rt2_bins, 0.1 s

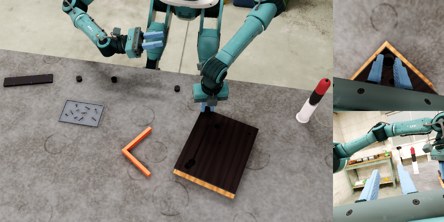R 404 -43 948, -9 96 26, 100 9 0, 35. L 594 159 837, -2 0 -100, -26 96 1, 21. Base. Camera 1261 121 1830, -53 -9 -84, -17 99 0

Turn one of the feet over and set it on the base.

0 128 128 128 128 128 128 173 128 128 128 128 128 128 235 128 128 128
